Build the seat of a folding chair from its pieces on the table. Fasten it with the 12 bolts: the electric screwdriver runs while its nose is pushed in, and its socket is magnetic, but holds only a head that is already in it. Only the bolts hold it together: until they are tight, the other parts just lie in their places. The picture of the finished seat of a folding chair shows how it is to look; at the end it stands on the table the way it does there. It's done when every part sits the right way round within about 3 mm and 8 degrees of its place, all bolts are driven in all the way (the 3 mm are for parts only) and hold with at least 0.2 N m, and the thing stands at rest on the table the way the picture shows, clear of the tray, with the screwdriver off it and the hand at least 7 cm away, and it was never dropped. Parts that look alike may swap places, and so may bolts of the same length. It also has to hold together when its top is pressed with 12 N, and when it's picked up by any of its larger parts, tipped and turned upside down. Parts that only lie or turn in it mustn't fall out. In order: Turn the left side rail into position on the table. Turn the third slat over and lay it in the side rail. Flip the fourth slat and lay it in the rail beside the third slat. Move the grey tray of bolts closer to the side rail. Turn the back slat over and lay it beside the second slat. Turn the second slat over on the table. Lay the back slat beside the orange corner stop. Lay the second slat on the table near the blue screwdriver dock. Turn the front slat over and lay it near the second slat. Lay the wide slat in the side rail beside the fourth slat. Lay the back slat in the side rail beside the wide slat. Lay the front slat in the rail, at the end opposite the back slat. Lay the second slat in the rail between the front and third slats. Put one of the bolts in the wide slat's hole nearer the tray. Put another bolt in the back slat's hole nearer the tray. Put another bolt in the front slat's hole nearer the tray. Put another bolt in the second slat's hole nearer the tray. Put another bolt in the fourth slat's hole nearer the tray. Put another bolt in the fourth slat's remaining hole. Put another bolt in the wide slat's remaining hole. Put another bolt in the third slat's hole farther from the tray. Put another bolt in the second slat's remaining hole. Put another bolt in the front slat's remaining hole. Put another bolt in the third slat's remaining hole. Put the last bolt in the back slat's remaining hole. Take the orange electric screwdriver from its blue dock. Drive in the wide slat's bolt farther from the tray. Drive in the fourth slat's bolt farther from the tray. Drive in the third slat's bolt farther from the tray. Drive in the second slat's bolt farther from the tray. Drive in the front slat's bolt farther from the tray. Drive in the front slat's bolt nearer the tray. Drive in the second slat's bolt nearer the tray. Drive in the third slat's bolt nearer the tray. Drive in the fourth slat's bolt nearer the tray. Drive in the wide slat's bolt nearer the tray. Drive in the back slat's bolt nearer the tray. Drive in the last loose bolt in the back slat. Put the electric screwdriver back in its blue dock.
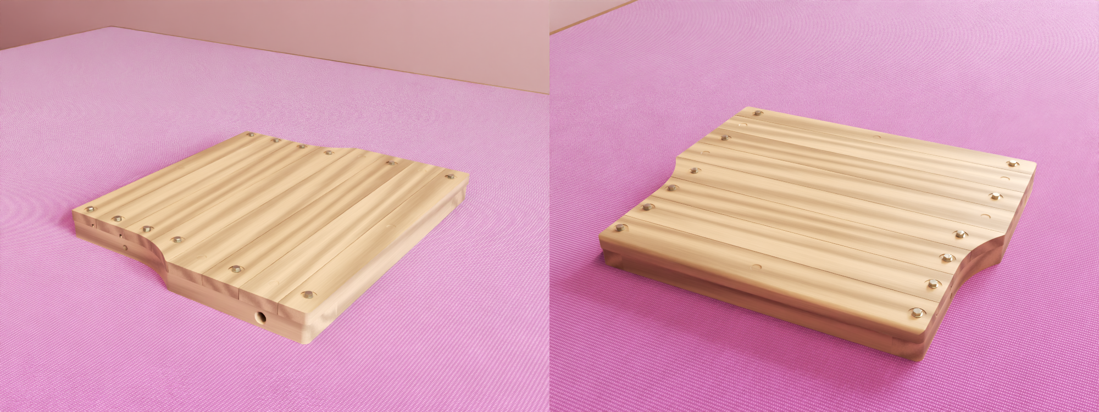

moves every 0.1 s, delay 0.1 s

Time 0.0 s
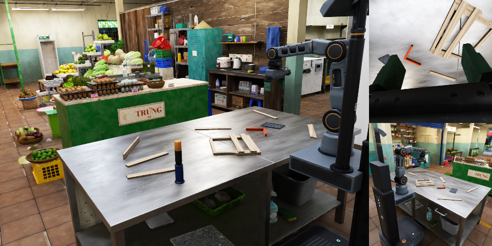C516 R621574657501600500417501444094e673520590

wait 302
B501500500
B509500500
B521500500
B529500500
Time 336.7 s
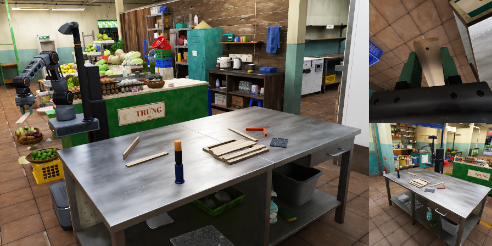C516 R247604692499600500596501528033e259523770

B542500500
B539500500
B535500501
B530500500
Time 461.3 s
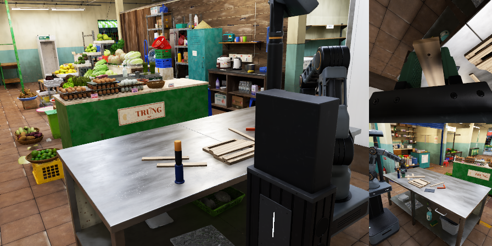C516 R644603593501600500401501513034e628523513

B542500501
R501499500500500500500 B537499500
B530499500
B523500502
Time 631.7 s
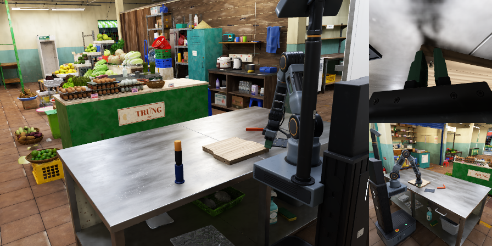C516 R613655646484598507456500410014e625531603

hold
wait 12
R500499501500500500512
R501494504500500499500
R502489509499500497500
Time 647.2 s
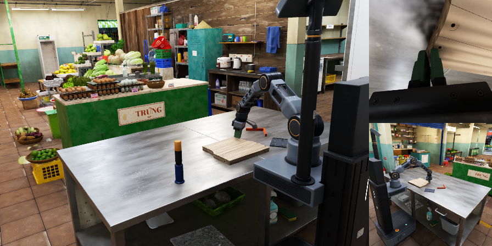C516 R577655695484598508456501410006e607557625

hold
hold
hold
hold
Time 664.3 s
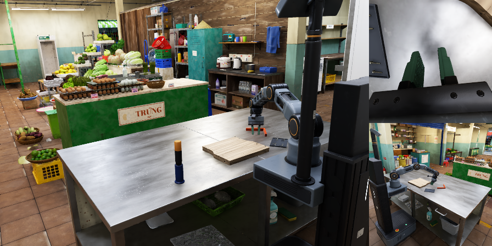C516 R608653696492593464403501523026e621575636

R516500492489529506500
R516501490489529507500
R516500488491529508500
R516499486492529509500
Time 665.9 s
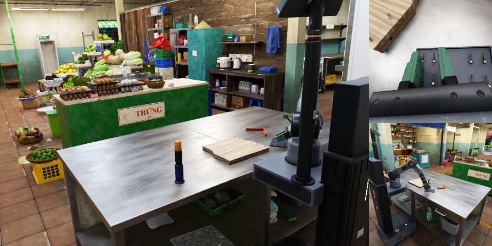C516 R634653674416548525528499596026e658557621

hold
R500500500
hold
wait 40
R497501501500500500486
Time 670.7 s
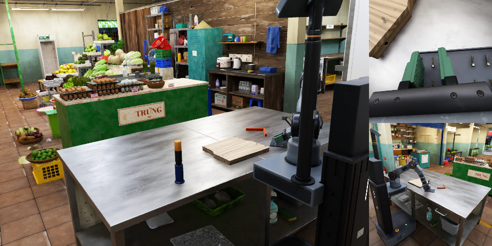C516 R631656676416546527531500595023e657558623

R499508501
R500506501
hold
R500502500500500499488
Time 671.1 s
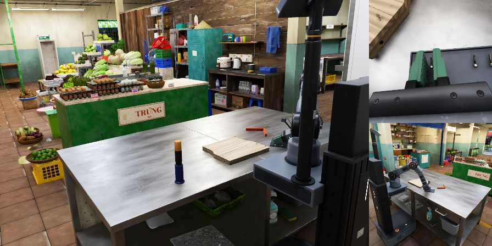C516 R631658676416546528531500595012e657561625

hold
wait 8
R500501500
R497494503499500498500
R493486507498500495500
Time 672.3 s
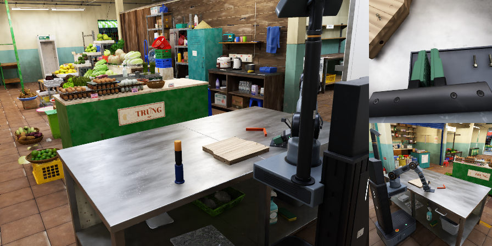C516 R631658676416547528531500595006e657561625

R482485517495500487500
R472490526493500480500
R467494530492500477500
R467496528492500477500
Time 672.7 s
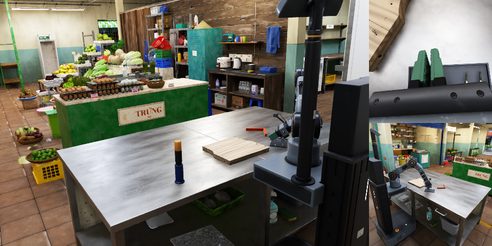C516 R623653683426563524531500595006e647553623

R470497522492500478500
R473497515492501479500
R476497506493501480500
R477496499494500481500
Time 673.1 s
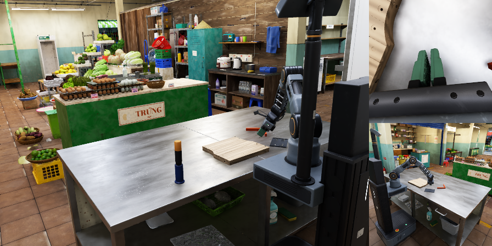C516 R610652692451586515531501595006e632550623

R478495492493500481500
R478495485492500480500
R477496478492500479500
R477496472492500478500
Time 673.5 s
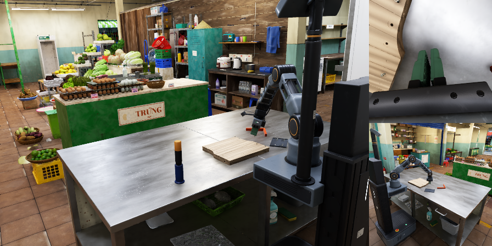C516 R600650689479597507531500595006e620548621

R478495471492500479500
R481496474493501480500
R486500482495501485500
R492505490497500492500
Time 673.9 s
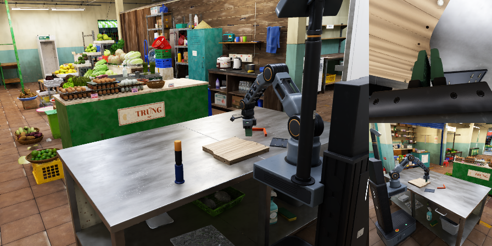C516 R591648677510599497531500595006e609546616

R497505496498500497500
hold
hold
hold
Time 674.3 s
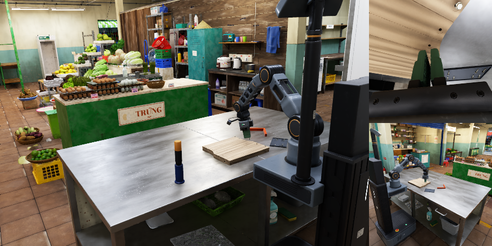C516 R589649674518598494532500595006e606547617

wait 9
R499501500
R494505502
R490509504
R492510503
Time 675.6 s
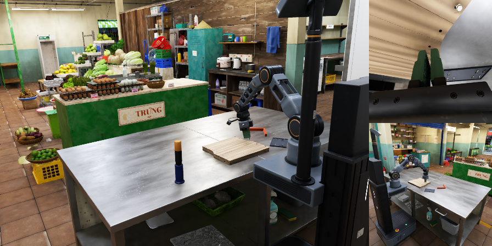C516 R588650675518598494532500595006e605548617

R496508501
R499506500
R500504500
hold
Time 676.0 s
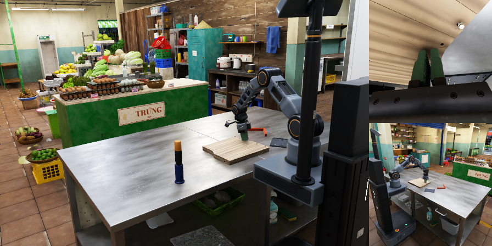C516 R586654676518598494532500595006e604551619

R500500500
hold
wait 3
R500501500
R500502500
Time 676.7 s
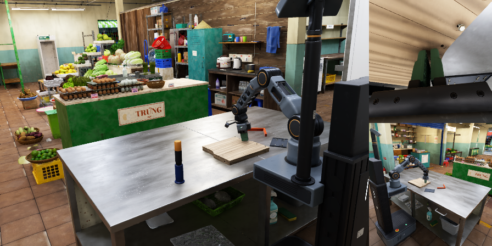C516 R586654676518598494532500595006e604551619

R500502500
R500502500500500500515
R500501500500500500508
hold
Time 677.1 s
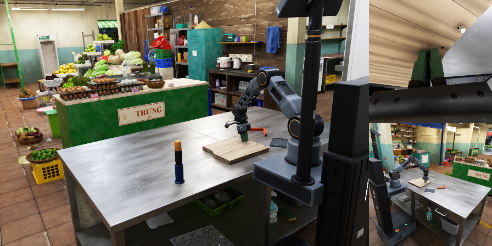C516 R586655676518598494532500595006e603552619

hold
hold
hold
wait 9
R502497501501500502512
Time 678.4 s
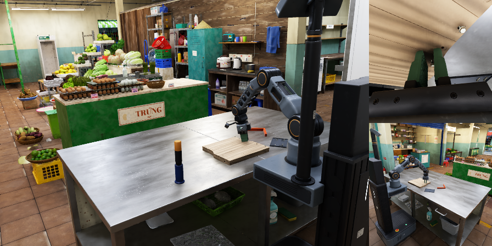C516 R586655676518598494532500595014e603552619

R507491502502501505500
R517489504504502510500
R529495507507503518500
R535500509508503522500
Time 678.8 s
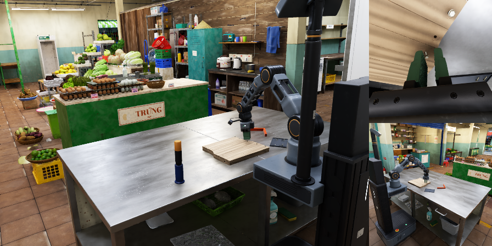C516 R591652677506600498533500594020e608548618

R535501509508503521500
R531501507508503518500
R528500506508503516500
R527500506508503515500
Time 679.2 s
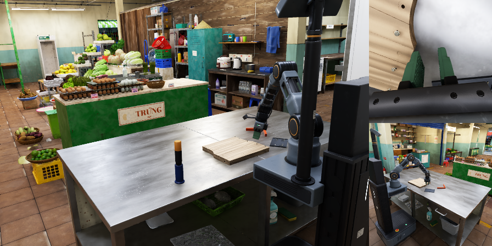C516 R605653681476597509538500593026e622544617

R527500507507503515500
R529500507507502517500
R533499507509503519500
R537499507511504521500
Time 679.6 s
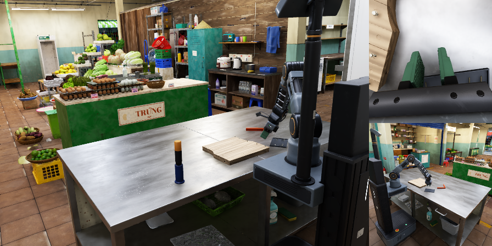C516 R617652684454586520541501591026e633545619

R541499509513504523500
R542499509514504523500
R540499508513504521500
R532500506510503517500
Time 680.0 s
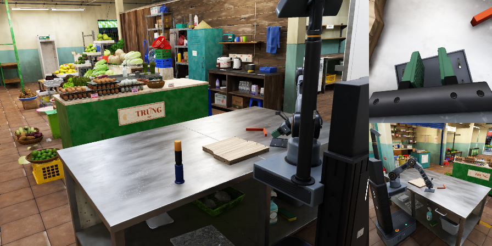C516 R635652688430561538547500588026e650552621

R520503504506501511500
R509504503503501506500
hold
R500501500
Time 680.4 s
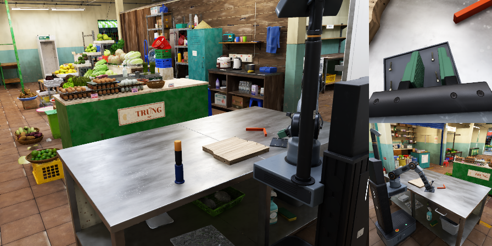C516 R642653690423547543549500587026e659560623

hold
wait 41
R498501501501500500486
R492504505
R488508508500499500500
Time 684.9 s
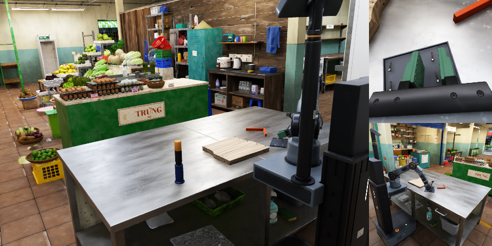C516 R642653690423546544549500587026e659561623

R490510507
R495510503
R498508501
R500505501
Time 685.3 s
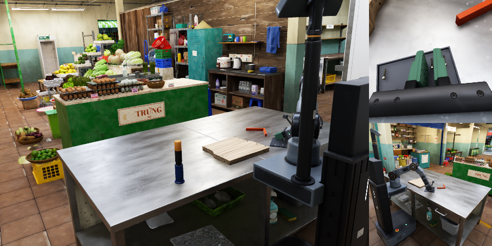C516 R638657692423547543548500588012e657564626

R500503500
hold
hold
R500501500500500500488
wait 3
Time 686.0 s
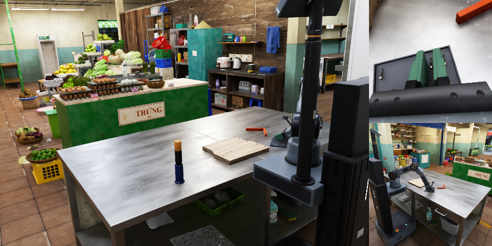C516 R638658692422546543548499588012e658565627

hold
hold
hold
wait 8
R499492499499500499500
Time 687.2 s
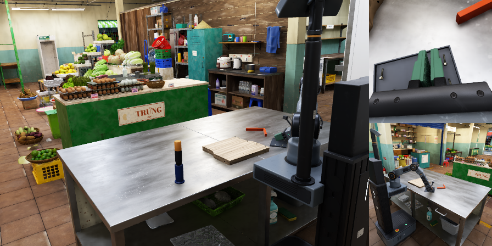C516 R638658692422546543548500588006e658565627

R496480497499500498500
R483473491497499494500
R468475484494498491500
R459482480493498488500
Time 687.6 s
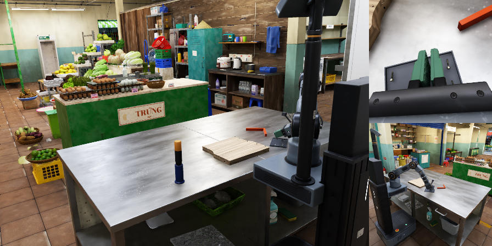C516 R635651690424550542548499588006e654557623

R455489479492498486500
R453493478491498486500
R452493478491497486500
R452493479492497485500
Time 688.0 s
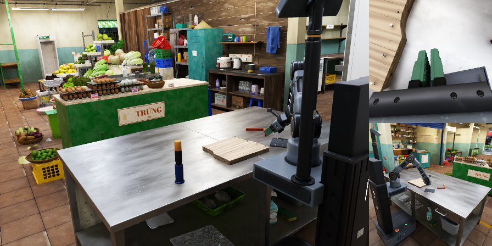C516 R616646681435569533546500589006e639542616

R453495480492497485500
R455496479493498486500
R458496479493498486500
R461497480493498487500
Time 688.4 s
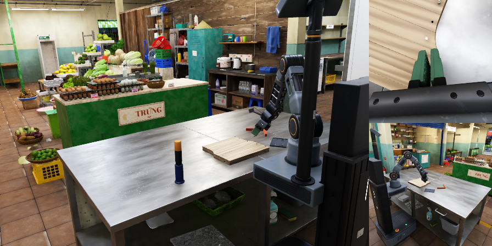C516 R596643671452585523542500591006e625535607

R462498482494498489500
R464499483494499489500
R465499482494499489500
R463499481494498488500
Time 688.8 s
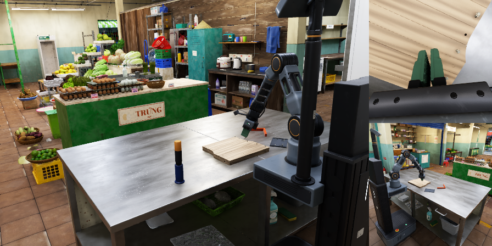C516 R580642663468594514540500592006e614533602

R459499480494498487500
R456499479494498486500
R455500477493498485500
R454501476493498485500
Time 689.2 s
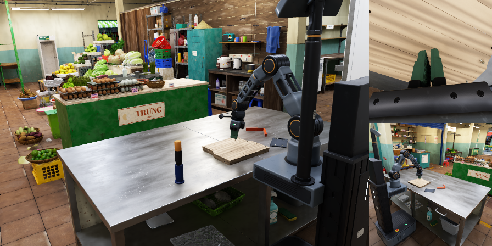C516 R562642654487599505537500593006e603535600

R454502477493498485500
R459507479494498486500
R465514483495499488500
R477517489497499493500
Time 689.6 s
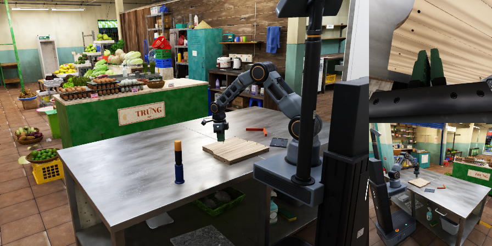C516 R544643644511599496534500594006e588543599

R489516495
R498510498500500500500
hold
hold
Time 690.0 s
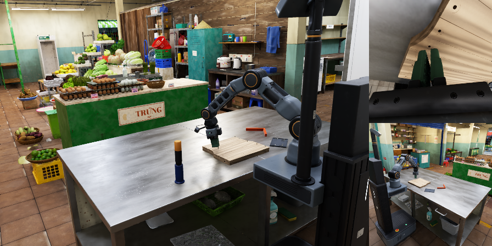C516 R537649640517598494533500594006e581550600

hold
hold
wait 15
R496504502
R492509503
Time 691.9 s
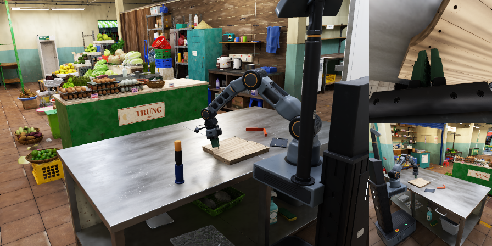C516 R537649640517598494533500594006e581549600

R493510503
R497508501
R499506500
R500504500
